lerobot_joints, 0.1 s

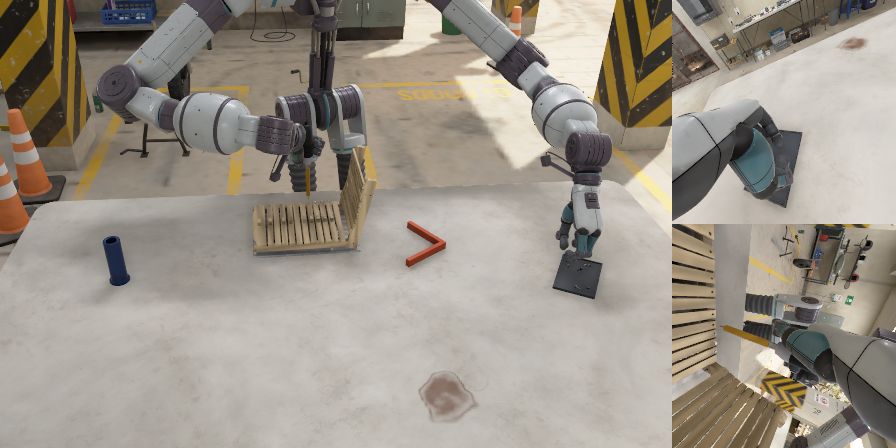R joints 8 56 -25 123 -66 86 12, 297 -140 181, 8 90 -43, -99 2 -14, 0, tips 85 117 98, 31 59 101, 7 49 87. L joints 53 35 -49 69 59 -52 7, 805 245 57, -12 -14 -98, -96 28 8, 2, tips 24 -42 133, 27 -74 135, 8 -54 93. Torso joints 561. Base. Camera 1711 -815 966, -75 37 -54, 44 90 0
{"right_j1.pos": 8.4, "right_j2.pos": 56.3, "right_j3.pos": -25.4, "right_j4.pos": 123.3, "right_j5.pos": -66.4, "right_j6.pos": 86.0, "right_j7.pos": 11.6, "right_grip.pos": 0, "right_thumb_x.pos": 85.5, "right_thumb_y.pos": 117.0, "right_thumb_z.pos": 97.5, "right_index_x.pos": 31.3, "right_index_y.pos": 58.7, "right_index_z.pos": 100.7, "right_middle_x.pos": 6.8, "right_middle_y.pos": 48.9, "right_middle_z.pos": 86.8, "left_j1.pos": 52.5, "left_j2.pos": 35.2, "left_j3.pos": -49.0, "left_j4.pos": 69.1, "left_j5.pos": 58.9, "left_j6.pos": -52.2, "left_j7.pos": 7.1, "left_grip.pos": 2, "left_thumb_x.pos": 23.9, "left_thumb_y.pos": -42.1, "left_thumb_z.pos": 133.1, "left_index_x.pos": 26.7, "left_index_y.pos": -74.5, "left_index_z.pos": 135.2, "left_middle_x.pos": 8.4, "left_middle_y.pos": -54.5, "left_middle_z.pos": 93.1, "t1.pos": 560.8, "forward.pos": 0.0, "left.pos": 0.0, "turn_left.pos": 0.0}

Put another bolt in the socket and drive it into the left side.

{"right_j1.pos": 8.6, "right_j2.pos": 56.2, "right_j3.pos": -25.8, "right_j4.pos": 122.9, "right_j5.pos": -66.8, "right_j6.pos": 86.2, "right_j7.pos": 11.7, "right_grip.pos": 0, "right_thumb_x.pos": 83.3, "right_thumb_y.pos": 117.6, "right_thumb_z.pos": 98.3, "right_index_x.pos": 31.5, "right_index_y.pos": 58.1, "right_index_z.pos": 96.8, "right_middle_x.pos": 7.4, "right_middle_y.pos": 51.1, "right_middle_z.pos": 80.9, "left_j1.pos": 52.8, "left_j2.pos": 35.8, "left_j3.pos": -48.8, "left_j4.pos": 66.3, "left_j5.pos": 58.2, "left_j6.pos": -50.6, "left_j7.pos": 4.2, "left_grip.pos": 2, "left_thumb_x.pos": 24.0, "left_thumb_y.pos": -42.0, "left_thumb_z.pos": 133.1, "left_index_x.pos": 26.6, "left_index_y.pos": -74.6, "left_index_z.pos": 135.2, "left_middle_x.pos": 8.1, "left_middle_y.pos": -54.5, "left_middle_z.pos": 92.5, "t1.pos": 560.9, "forward.pos": 0.2, "left.pos": 0.0, "turn_left.pos": 0.0}
